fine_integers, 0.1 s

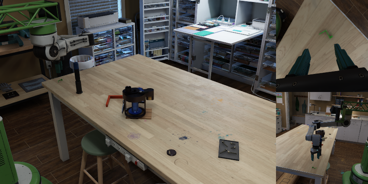R 627 433 103, 0 -1 -100, 72 70 -1, 60. Base. Camera -394 -1416 896, 64 63 -44, 69 -72 -2
62715,43251,10312,-12243,-28926,107,6018,0,0,0

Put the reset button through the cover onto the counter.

62812,44828,8072,-11742,-29149,-82,6018,1,5,1
